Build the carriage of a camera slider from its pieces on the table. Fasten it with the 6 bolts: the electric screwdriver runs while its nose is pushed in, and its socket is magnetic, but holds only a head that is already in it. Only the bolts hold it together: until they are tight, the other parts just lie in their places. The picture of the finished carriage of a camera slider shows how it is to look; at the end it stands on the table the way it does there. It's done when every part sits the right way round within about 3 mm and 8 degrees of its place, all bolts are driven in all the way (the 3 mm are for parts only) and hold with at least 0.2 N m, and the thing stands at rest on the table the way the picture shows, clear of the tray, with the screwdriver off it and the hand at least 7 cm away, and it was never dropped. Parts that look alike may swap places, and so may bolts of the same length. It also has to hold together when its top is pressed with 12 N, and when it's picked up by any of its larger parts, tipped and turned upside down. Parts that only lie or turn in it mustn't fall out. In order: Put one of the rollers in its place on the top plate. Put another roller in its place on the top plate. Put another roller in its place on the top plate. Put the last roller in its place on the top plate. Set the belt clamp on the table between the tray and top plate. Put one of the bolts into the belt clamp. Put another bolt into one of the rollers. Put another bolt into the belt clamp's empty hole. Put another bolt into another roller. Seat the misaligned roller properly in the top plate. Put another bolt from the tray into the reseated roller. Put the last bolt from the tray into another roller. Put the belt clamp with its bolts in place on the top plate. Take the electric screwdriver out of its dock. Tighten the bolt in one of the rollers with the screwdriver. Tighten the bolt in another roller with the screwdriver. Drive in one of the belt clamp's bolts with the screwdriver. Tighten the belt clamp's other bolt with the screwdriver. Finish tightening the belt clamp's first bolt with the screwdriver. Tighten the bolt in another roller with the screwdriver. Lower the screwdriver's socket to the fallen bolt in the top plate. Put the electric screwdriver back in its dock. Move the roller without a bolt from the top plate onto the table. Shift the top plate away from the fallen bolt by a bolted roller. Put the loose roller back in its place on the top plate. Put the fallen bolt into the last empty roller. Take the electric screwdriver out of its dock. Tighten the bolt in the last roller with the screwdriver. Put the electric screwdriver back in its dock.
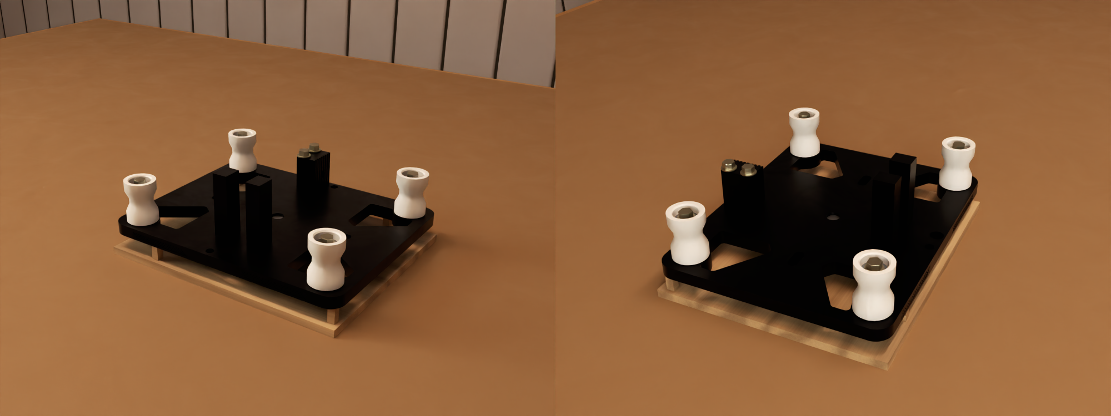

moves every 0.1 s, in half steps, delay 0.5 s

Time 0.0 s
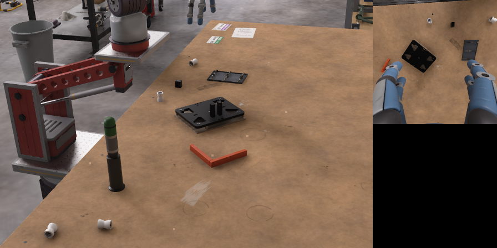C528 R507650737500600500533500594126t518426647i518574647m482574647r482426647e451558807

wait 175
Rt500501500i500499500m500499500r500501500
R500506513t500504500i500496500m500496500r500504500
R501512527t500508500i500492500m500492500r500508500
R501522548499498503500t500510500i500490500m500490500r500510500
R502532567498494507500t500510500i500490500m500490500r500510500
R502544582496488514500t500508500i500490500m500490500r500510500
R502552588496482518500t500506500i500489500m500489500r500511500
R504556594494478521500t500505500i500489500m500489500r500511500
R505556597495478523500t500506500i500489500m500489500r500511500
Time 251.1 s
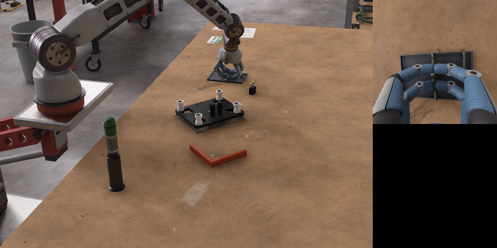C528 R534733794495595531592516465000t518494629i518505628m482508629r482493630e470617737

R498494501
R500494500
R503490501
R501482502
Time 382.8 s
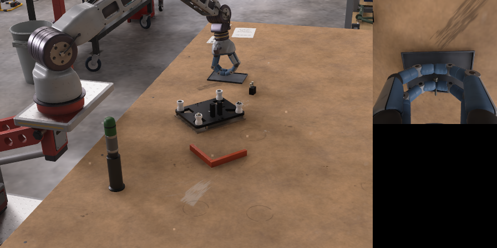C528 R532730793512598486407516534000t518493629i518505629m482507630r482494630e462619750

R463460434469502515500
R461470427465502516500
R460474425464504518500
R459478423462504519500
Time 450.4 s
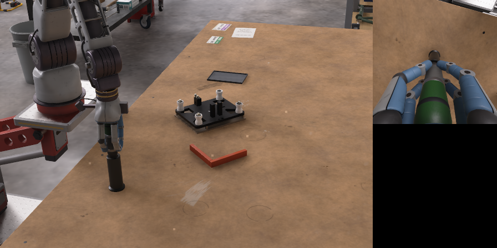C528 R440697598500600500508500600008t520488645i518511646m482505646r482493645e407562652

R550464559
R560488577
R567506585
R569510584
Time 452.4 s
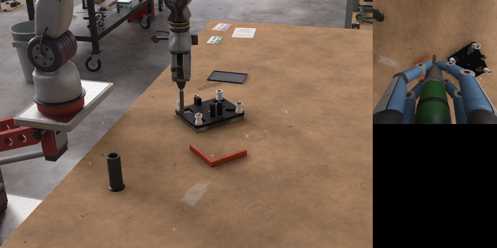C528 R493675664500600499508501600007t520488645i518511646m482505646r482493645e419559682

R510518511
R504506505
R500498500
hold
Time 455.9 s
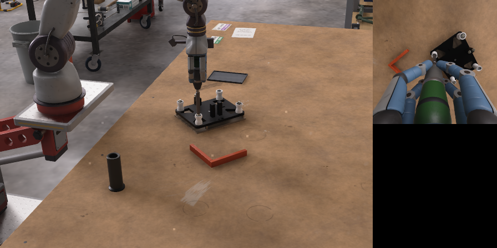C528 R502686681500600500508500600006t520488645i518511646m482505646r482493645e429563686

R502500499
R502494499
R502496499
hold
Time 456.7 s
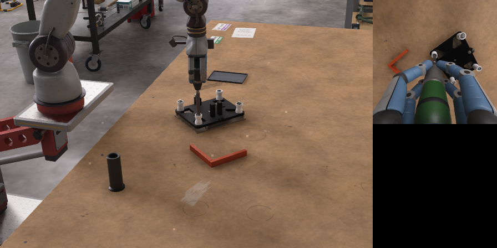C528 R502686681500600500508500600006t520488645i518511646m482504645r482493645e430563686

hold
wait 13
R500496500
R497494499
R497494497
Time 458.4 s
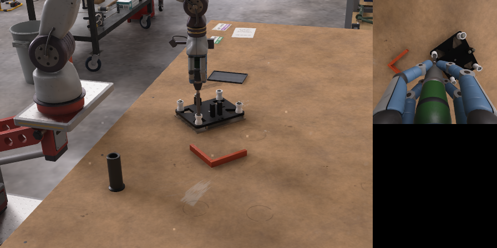C528 R502686681500600500508500600006t520488645i518511646m482504645r482493645e430563686

hold
R499500498
R499502498
R499504498
R500504500
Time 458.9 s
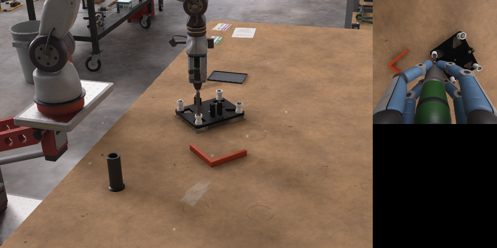C528 R502686681500600500508500600006t520488645i518511646m482504645r482493645e429563686

hold
hold
hold
hold
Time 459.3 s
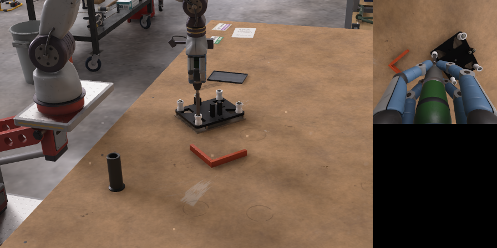C528 R502686680500600500508500600006t520488645i518511646m482504645r482493645e429563685

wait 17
R500500500
R500498500
R502496499
hold
R503498501
R501500502
R500502500
R500502500
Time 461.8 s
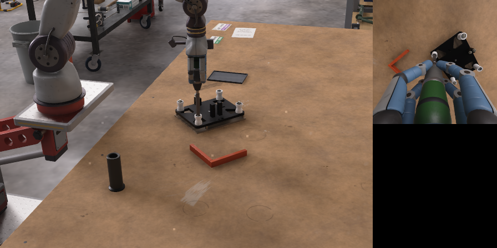C528 R502686681500600500508500600006t520488645i518511646m482504645r482493645e429563686

R500502500
hold
hold
hold
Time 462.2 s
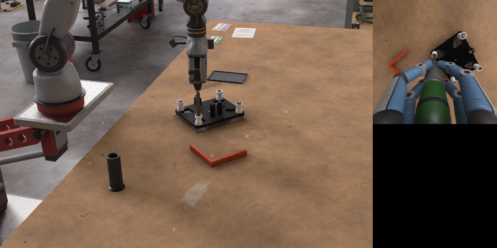C528 R502686681500600500508500600006t520488645i518511646m482504645r482493645e430563686

hold
hold
hold
hold
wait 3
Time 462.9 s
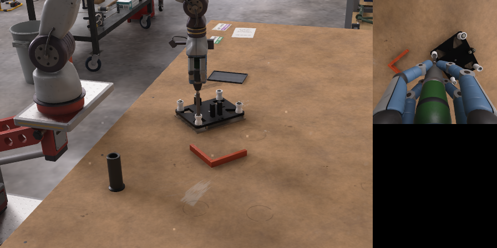C528 R502686681500600500508500600006t520488645i518511646m482504645r482493645e430563686

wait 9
R500504500
R500506500
R500508500
R499510498
R499510498
R499510498
hold
R499508498
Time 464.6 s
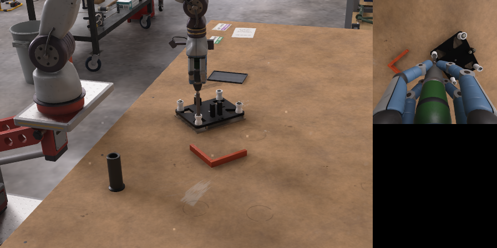C528 R502687681500600500508500600006t520488645i518511646m482504645r482493645e430563686

hold
hold
hold
hold
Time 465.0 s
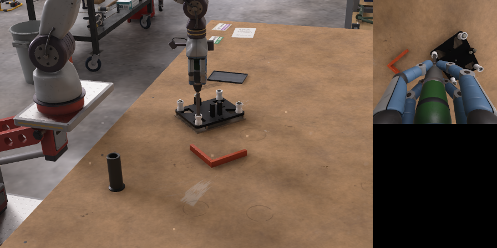C528 R502687681500600501508499600006t520489645i518511646m482504645r482493645e430564685

R500508500
hold
hold
R498506501
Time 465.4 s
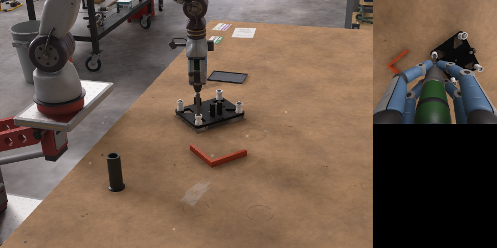C528 R502688680500600501508499600006t520489645i518511646m482504645r482493645e430564685

R498508501
hold
hold
hold
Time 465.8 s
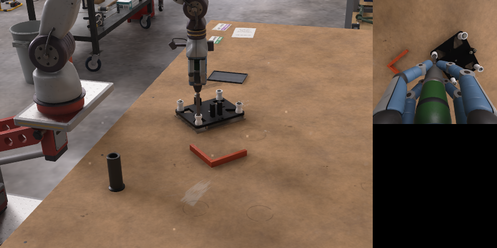C528 R502688680500600501508499600006t520489645i518511646m482504645r482493645e431564685

R500508500
hold
hold
hold
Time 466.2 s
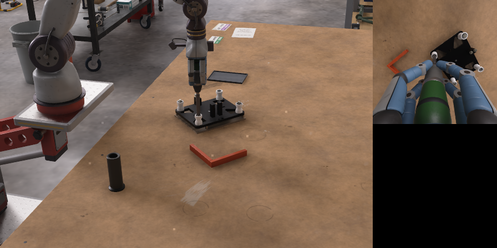C528 R502688681501600500508500600006t520489645i518511646m482504645r482493645e430564685

R500508500
hold
R500508500
hold
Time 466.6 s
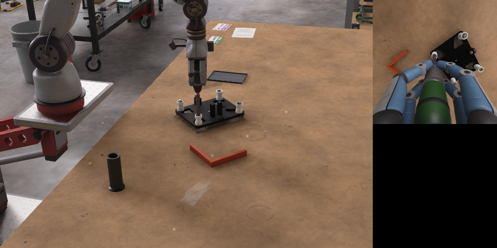C528 R502688681500600500508500600006t520489645i518511646m482504645r482493645e431564685

hold
R497508499
R499508498
hold
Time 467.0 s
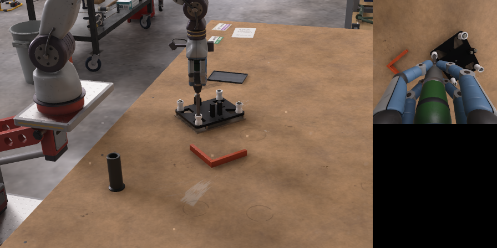C528 R502688681500600500508500600006t520489645i518511646m482504645r482493645e431564685

R502508499
hold
R499508498
hold
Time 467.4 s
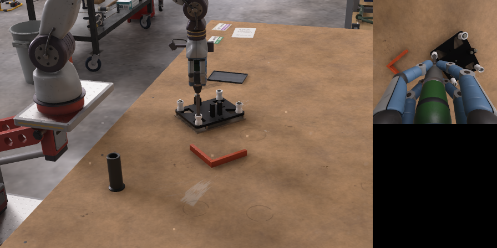C528 R502689681500600500508500600006t520489645i518511646m482504645r482493645e431564685

hold
R500508500r500533478
hold
R500510500
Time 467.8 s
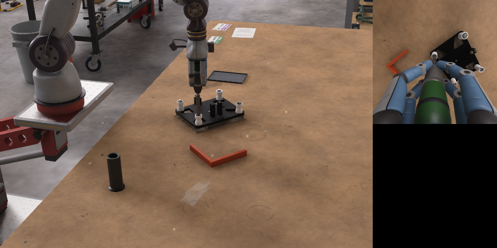C528 R502689680500600500508500600006t521489645i518511646m482504645r482493645e431564685

hold
hold
hold
hold
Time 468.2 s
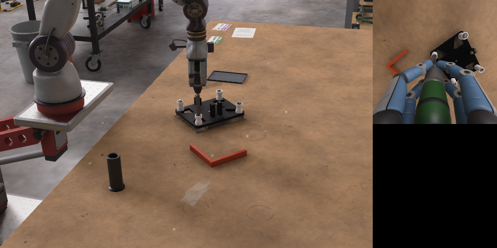C528 R502689681500600500508500600006t521489645i518511646m482504645r482493645e431564685

R500508500
R500504500
R498498501
R498498501
R500500500
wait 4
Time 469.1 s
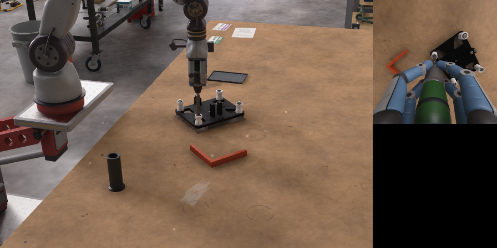C528 R502688681500600500508500600006t521489645i518511646m482504645r482493645e431564685

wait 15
R500500500
R501486502
R508470506
R536460519
R568466532
R591476543
R598482547
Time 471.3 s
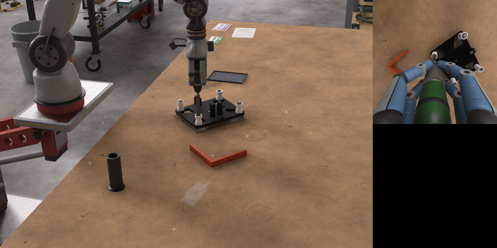C528 R502688681500600500508500600006t521489645i518511646m482504645r482493645e430564686

R598488552
R591490550
R580492543
R567498535
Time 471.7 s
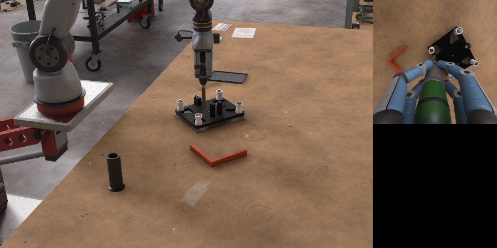C528 R512681685500600500508500600006t521489645i518511646m482504645r482493645e435566688

R549506526
R532514519
R516510511
hold
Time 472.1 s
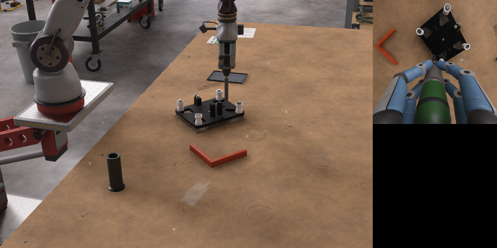C528 R531679696500600500508500600005t521489645i518511646m482504645r482493645e448574692

R500498500
hold
hold
hold
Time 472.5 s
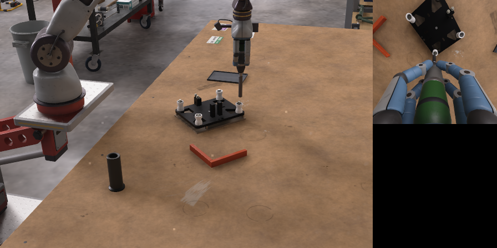C528 R540681701500600500508500600005t521489645i518511646m482504645r482493645e455579694

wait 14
R498502501
R492506501
R489510499
R490510501
R492510501
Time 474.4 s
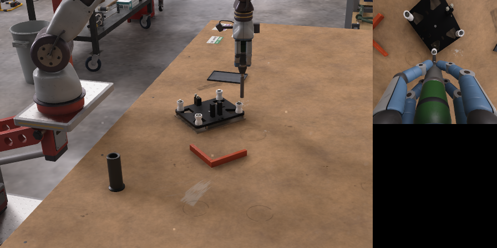C528 R541681701500600500508500600005t521489645i518511646m482504645r482493645e455579694

R494508500
R497506499
R500504500
R500504500
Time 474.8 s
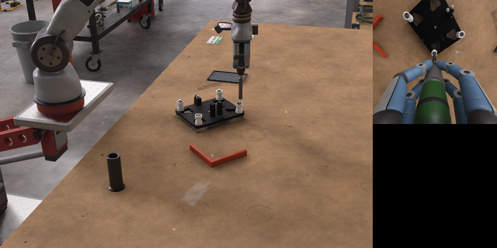C528 R539683701500600500508500600005t521489645i518511645m482504645r482493645e454579694

R498506501
R498508501
R499510498
R499510498
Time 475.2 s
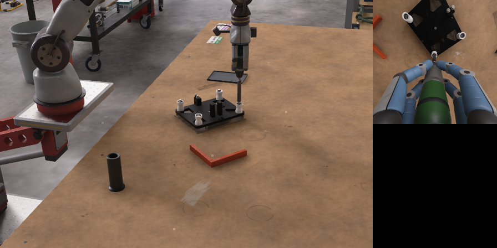C528 R538685701500600500508500600005t521489645i518511645m482504645r482493645e454579694

hold
hold
R499498498
R499496498
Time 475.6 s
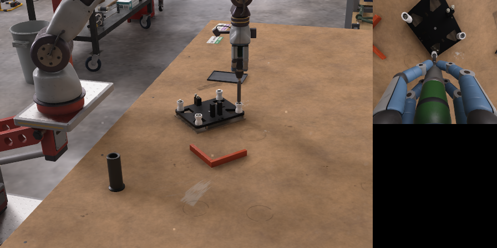C528 R538686701500600500508499600005t521489645i518511645m482504645r482493645e454579694

hold
R500496500
hold
hold
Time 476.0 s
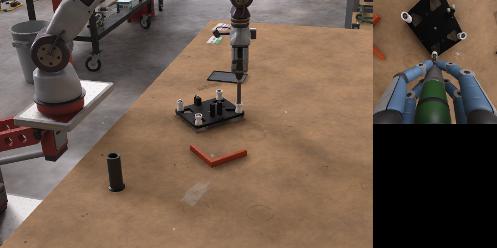C528 R538686701500600500508500600005t521489645i518511646m482504645r482493645e454579694

hold
hold
hold
hold
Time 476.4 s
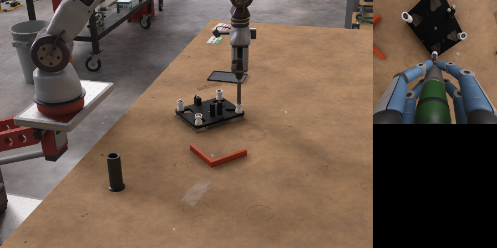C528 R538686701500600500508500600005t521489645i518511645m482504645r482493645e454579694

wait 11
R500500500
R500502500
R500504500
hold
hold
hold
hold
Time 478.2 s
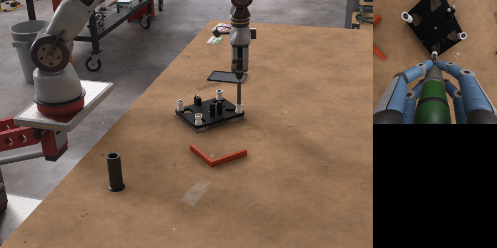C528 R538686701500600500508500600005t521489645i518511645m482504645r482493645e454579694

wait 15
R498502501
R498498501
R498496501
R501496502
hold
R500500500
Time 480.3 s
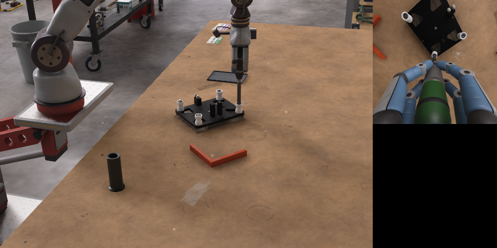C528 R538686701500600500508500600005t521489645i518511645m482504645r482493645e454579694

hold
R500502500
hold
hold
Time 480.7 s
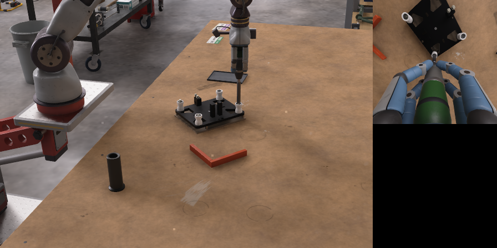C528 R538686701500600500508500600005t521489645i518511645m482504645r482493645e454579694

R500502500
hold
hold
hold
hold
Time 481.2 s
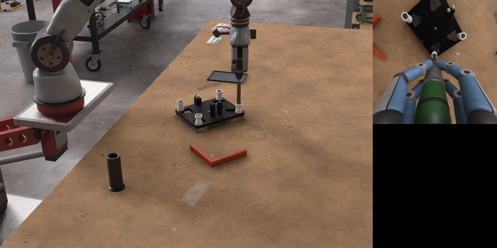C528 R538686701500600500508500600005t521489645i518511645m482504645r482493645e454579694

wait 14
R500500500
R500498500
R502494499
hold
hold
R500500500
R501502502
R501504502
R501502502
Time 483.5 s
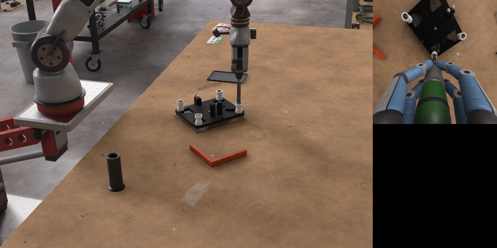C528 R538686701500600500508500600005t521489645i518511645m482504645r482493645e454579694

hold
hold
hold
hold
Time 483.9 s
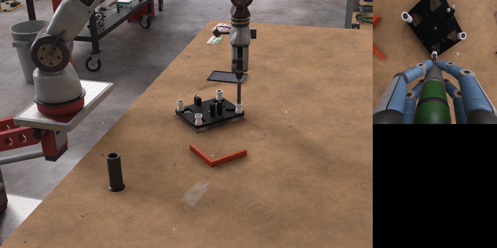C528 R538686701500600500508500600005t521489645i518511645m482504645r482493645e455579694

hold
hold
hold
hold
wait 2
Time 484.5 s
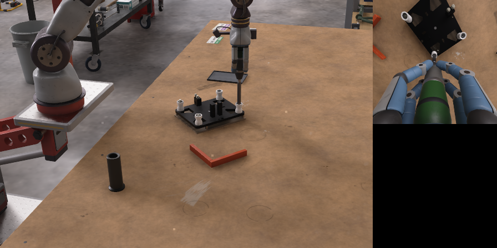C528 R538686701500600500508500600005t521489645i518510645m482504645r482493645e455580694

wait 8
R500502500
R500506500
R498508501
R498510501
R500510500
hold
R500508500
hold
hold
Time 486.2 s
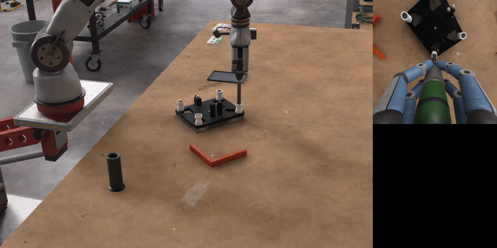C528 R538687701500600500508500600005t521489645i518510645m482504645r482493645e455580694

R500508500
R500510500
hold
hold
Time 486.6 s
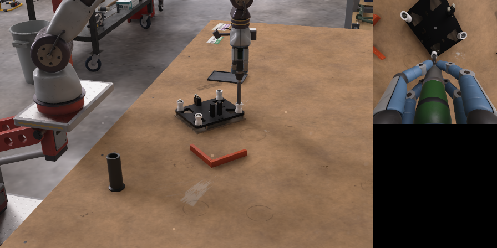C528 R538687701500600500508500600005t521489645i518510645m482504645r482493645e455580694

hold
hold
R498508501
hold
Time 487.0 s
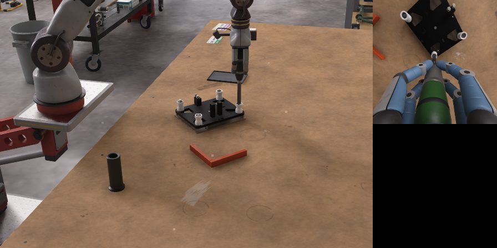C528 R538688701500600500508500600005t521489645i518510645m482504645r482493645e455580694

R500508500
hold
hold
R500508500
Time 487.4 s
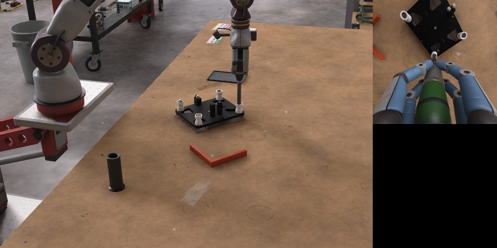C528 R538688701500600500508500600005t521489645i518510645m482504645r482493645e455580694

hold
hold
R500508500
hold
